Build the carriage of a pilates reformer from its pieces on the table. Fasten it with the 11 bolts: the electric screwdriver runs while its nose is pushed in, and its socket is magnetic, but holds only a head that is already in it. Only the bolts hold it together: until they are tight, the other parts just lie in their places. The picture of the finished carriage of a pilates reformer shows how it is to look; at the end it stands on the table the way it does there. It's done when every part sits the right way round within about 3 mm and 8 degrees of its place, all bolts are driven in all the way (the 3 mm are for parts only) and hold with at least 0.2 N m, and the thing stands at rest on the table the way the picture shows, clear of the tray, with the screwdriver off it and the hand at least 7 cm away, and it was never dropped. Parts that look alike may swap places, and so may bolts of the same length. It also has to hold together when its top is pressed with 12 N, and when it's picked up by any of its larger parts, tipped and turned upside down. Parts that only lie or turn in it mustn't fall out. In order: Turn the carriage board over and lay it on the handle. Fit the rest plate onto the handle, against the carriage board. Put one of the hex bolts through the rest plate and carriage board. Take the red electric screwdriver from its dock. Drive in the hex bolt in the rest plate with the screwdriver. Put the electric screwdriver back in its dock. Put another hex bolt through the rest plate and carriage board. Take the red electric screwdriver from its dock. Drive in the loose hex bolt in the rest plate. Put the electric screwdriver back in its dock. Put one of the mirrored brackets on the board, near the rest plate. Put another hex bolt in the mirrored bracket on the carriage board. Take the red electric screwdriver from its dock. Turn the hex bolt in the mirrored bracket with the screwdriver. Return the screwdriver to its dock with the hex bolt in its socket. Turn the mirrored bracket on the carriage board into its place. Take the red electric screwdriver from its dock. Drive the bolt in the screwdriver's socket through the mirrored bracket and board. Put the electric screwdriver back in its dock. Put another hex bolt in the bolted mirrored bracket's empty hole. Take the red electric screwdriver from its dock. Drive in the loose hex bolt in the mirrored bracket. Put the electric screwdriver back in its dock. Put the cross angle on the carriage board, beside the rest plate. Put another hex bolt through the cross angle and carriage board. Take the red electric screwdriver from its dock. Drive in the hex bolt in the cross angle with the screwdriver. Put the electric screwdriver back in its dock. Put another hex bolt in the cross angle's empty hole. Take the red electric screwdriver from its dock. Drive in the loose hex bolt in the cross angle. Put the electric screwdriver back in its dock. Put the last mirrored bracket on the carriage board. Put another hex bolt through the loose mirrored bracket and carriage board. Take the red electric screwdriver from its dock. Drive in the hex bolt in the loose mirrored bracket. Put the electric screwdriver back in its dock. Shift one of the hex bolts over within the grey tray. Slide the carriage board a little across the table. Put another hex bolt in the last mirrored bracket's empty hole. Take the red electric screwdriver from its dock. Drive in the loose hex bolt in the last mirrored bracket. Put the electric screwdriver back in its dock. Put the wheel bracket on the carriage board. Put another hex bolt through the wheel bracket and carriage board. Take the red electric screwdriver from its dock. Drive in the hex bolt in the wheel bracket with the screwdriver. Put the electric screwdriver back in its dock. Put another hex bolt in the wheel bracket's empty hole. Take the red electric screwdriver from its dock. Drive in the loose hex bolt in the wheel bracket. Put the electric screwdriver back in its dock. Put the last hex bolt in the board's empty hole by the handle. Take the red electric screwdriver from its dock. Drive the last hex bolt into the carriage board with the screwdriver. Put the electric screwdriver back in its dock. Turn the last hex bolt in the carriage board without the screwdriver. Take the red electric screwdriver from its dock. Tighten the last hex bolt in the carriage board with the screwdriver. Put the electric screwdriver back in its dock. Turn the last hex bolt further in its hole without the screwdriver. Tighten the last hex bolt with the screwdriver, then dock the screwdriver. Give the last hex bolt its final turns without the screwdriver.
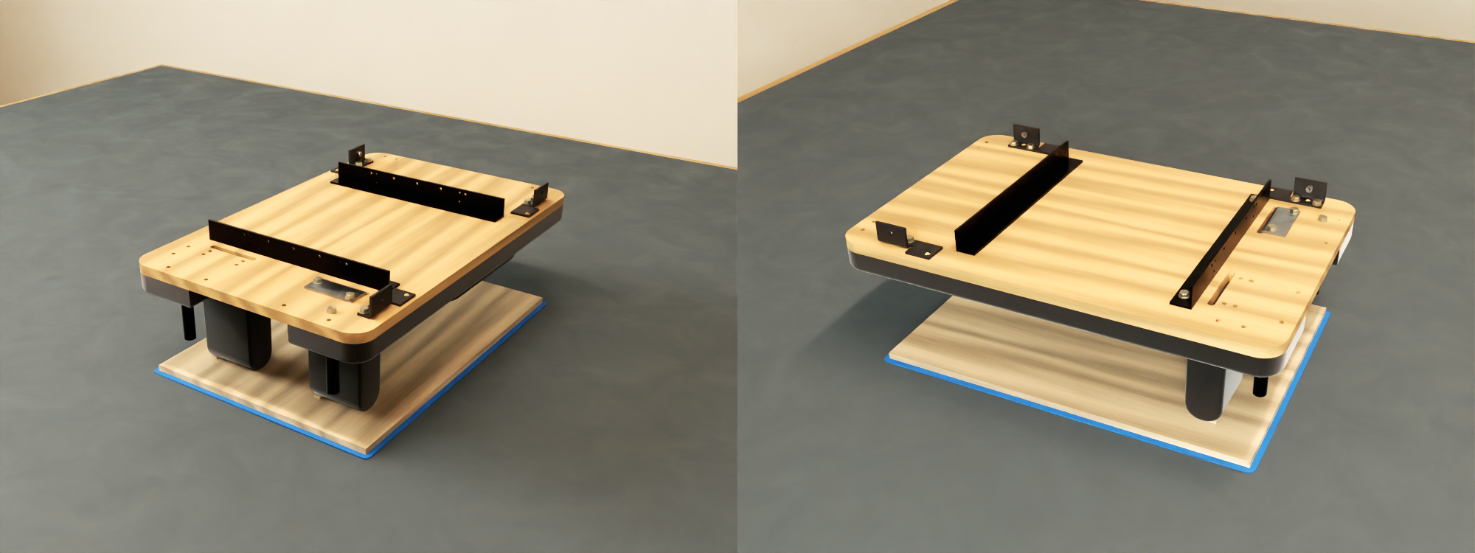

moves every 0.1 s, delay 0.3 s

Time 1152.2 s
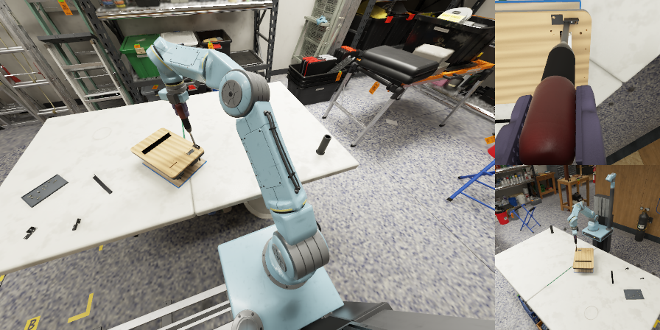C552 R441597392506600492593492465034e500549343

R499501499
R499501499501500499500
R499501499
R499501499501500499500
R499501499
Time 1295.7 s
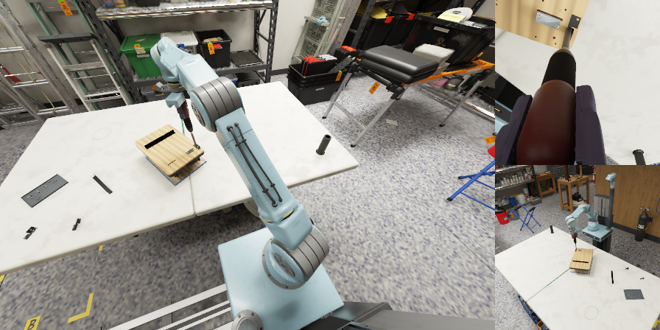C552 R439599398501600494523505597034e485551334

hold
R498501500498500502500
hold
hold
R499501499
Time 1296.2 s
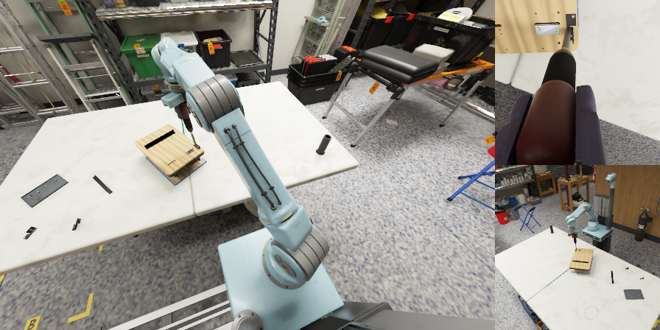C552 R441599397501600496552503586034e484549331

hold
hold
hold
R497501500498493503500
R494501500497480503500
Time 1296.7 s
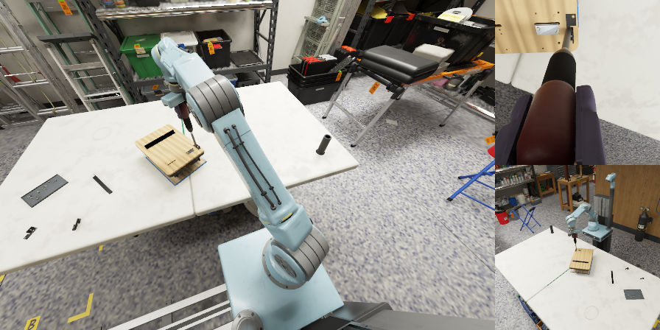C552 R441599398501600496552503586034e484549331

R492501500497470503500
R491501500497468502500
R491501499497468502500
R491501499497467502500
R493501499497475502500
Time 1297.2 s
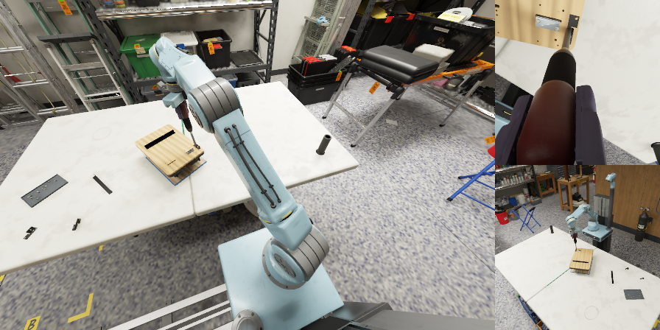C552 R439599398503600495522505597034e483551333

R496501500498488502500
hold
hold
hold
hold
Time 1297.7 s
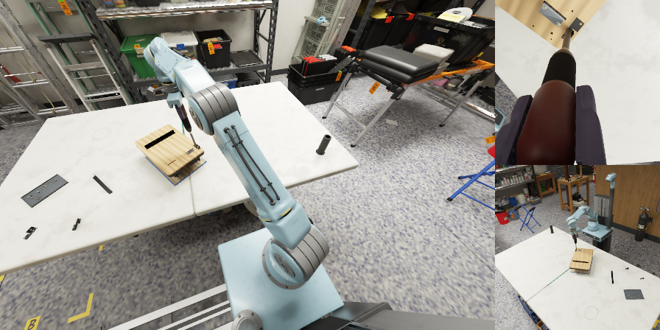C552 R436599398505600493482507598034e482555336

hold
hold
hold
hold
hold
